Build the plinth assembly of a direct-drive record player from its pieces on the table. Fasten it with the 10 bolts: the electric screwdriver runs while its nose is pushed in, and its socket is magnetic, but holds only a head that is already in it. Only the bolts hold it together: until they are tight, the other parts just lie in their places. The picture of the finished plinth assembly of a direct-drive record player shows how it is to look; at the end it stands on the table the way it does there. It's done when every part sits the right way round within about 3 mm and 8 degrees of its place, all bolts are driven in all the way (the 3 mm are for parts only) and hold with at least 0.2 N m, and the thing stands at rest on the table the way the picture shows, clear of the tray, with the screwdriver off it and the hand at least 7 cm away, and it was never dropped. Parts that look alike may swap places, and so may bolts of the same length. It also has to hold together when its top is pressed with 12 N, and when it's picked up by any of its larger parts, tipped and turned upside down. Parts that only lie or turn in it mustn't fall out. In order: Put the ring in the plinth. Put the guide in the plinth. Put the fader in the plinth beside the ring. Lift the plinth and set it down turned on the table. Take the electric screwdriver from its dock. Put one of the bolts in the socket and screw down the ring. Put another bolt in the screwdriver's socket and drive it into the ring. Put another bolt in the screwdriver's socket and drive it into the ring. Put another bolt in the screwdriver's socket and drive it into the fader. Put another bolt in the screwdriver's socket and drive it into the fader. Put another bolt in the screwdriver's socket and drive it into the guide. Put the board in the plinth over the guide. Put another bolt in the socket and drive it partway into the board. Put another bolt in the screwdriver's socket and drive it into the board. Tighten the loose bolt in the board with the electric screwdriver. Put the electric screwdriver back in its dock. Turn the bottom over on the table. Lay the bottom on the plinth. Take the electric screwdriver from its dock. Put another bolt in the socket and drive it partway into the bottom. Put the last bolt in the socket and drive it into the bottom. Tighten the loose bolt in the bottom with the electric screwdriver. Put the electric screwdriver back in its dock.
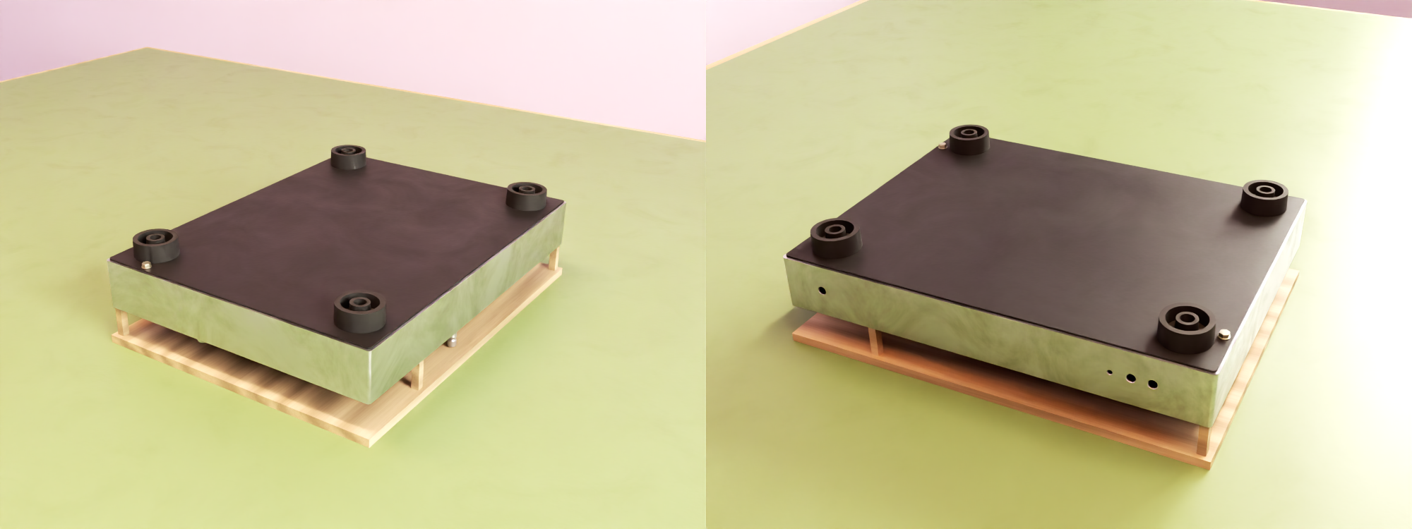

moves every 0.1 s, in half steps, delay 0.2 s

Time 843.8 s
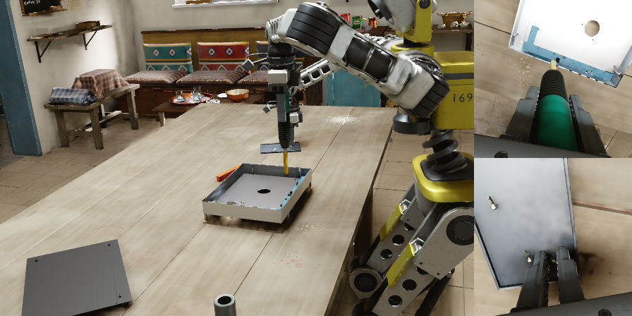C521 R539667715501600500498500600011e604581708 L522601574500600500527500596031e532537503

R523470502501500494500
R529482500500500491495
R517498502
R504508500
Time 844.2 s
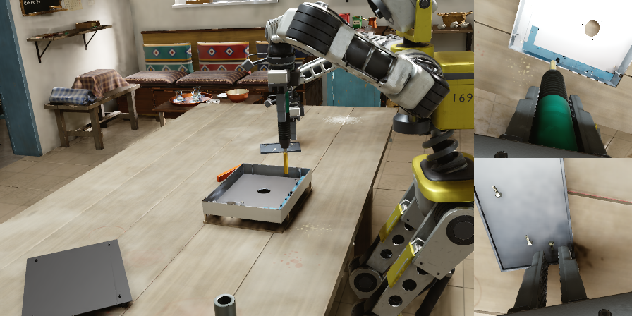C521 R543661715504600500498500600008e608580708 L522601574500600500527500596031e532537503

hold
hold
hold
R500502500
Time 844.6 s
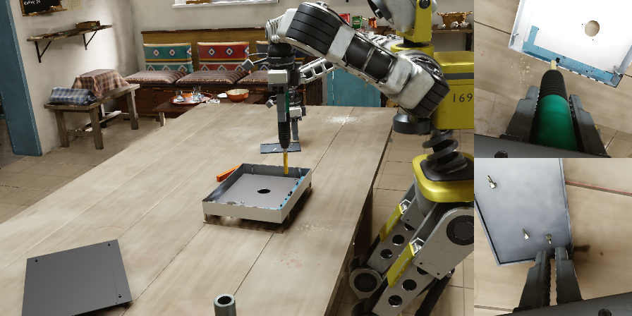C521 R544662715505600500498500600008e608580708 L522601574500600500527500596031e532537503

hold
R500500500
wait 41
R500504500500502500500
R499510497500506500500
R497512496500508500500
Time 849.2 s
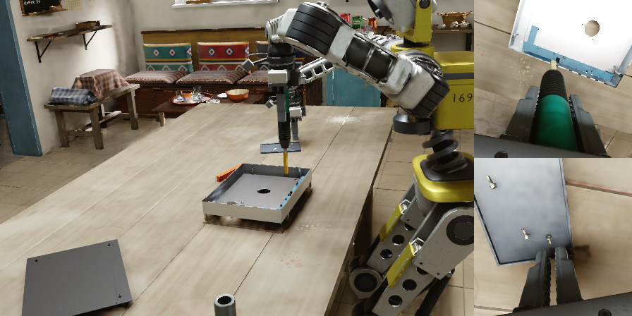C521 R544662715505600500498500600008e607580708 L522601574500600500527500596031e532537503

R496512498500506500500
R498510499500504500500
R500510500
R500510500
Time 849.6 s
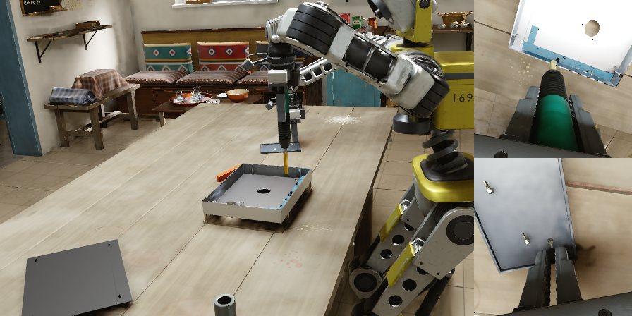C521 R543665715505600500503500600008e606581708 L522601574500600500527500596031e532537503

R500508500
R500508500
R500506500
R500504500
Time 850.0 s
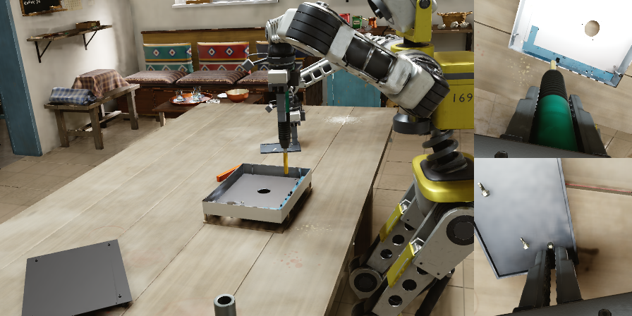C521 R543667715505600500503500600008e605581708 L522601574500600500527500596031e532537503

hold
R502500501500502500492
hold
R500500500500500500500
